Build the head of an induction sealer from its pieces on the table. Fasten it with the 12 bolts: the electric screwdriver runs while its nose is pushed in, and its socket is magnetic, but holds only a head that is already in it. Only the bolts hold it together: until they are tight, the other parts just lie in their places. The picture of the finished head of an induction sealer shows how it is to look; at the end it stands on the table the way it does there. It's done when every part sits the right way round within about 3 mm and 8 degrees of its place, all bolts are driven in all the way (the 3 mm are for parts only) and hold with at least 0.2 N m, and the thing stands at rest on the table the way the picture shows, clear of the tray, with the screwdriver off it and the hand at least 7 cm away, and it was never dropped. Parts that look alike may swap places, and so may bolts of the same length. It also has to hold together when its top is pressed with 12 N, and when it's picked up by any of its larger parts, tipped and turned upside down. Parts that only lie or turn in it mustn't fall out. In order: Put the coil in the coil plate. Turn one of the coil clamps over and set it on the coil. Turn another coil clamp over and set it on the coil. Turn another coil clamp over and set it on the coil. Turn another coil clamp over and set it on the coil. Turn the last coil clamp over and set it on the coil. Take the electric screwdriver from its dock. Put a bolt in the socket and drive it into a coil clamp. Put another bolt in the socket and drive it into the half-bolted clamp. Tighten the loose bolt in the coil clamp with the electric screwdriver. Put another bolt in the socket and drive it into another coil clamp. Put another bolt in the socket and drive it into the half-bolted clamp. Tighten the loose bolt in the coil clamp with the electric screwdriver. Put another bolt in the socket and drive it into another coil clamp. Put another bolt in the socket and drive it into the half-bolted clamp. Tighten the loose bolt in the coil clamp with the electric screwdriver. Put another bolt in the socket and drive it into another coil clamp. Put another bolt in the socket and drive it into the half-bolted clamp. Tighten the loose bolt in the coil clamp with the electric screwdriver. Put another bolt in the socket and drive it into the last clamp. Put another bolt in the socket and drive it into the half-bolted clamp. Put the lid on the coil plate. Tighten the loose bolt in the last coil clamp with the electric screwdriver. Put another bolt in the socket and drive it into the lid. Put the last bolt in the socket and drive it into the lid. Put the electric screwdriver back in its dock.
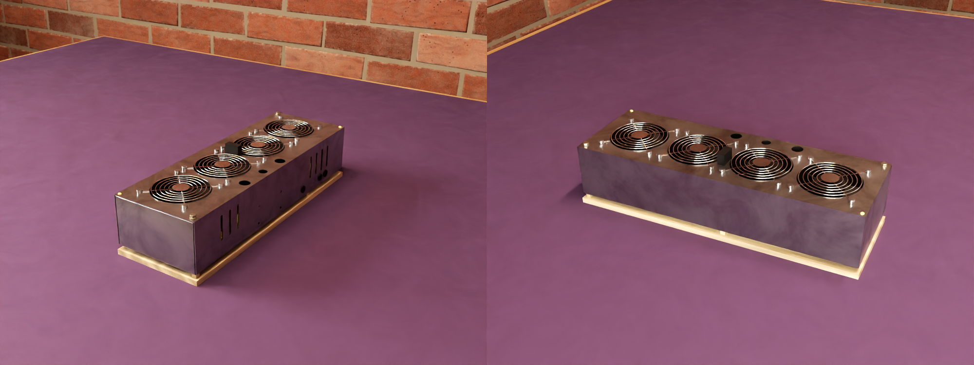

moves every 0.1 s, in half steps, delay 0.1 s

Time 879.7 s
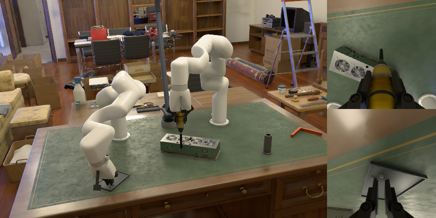C521 R427710562515591538403506522010e453622633 L513655603500600499401500489032e567587695

R499506498
R502504499
hold
hold
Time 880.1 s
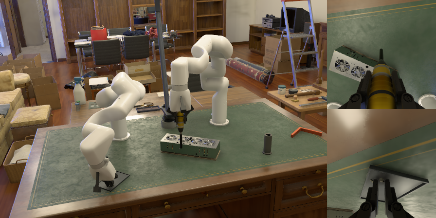C521 R427711562515591538403507522010e453623633 L513655603500600499401500489032e567587695

R501502502500500500497
hold
hold
hold
R502502499500500500497
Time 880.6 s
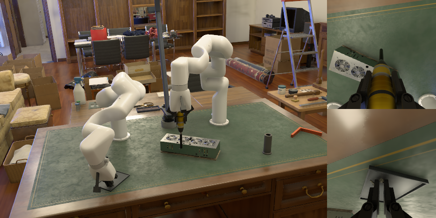C521 R427711562515591538403506522007e453623633 L513655603500600499401500489032e567587695

hold
R500500500500498500500
R498496501498490501500
R496494500499480503500
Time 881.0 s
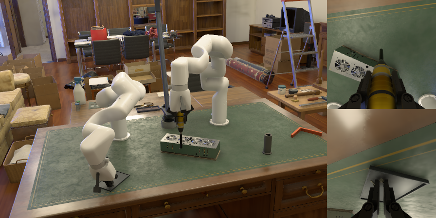C521 R427711562514591538402506521006e453623633 L513655603500600499401500489032e567587695

R494494501498468505500
R489498501499464507500
R492500502501462506500
R491500500501468506500
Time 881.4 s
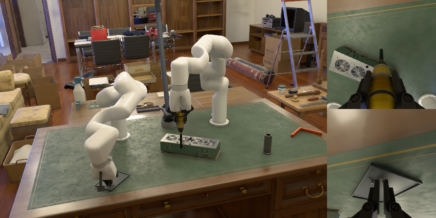C521 R425711562502592539400503499006e456623634 L513655603500600499401500489032e567587695

R496504500500478504500
R499506503502488503504
R498506501
hold
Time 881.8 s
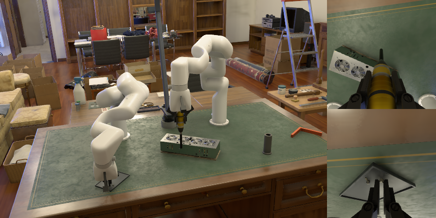C521 R425711563494591540401500485006e458624635 L513655603500600499401500489032e567587695

hold
hold
hold
R501496502499498498500
R499484503497496499500
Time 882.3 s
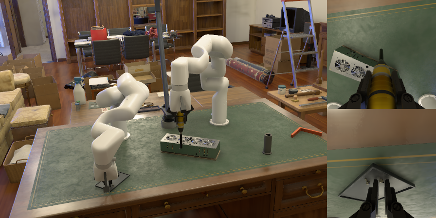C521 R425711562494591540401500485010e458624635 L513655603500600499401500489032e567587695

R498474501491490496503
R496470500477478492500
R494476506468466488500
R496482509466462489497
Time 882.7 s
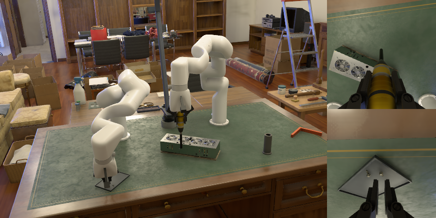C521 R424707563494595530403502474014e462616642 L513655603500600499401500489032e567587695

R493486508470466492500
R496490505479474496500
R497494504486484499500
hold
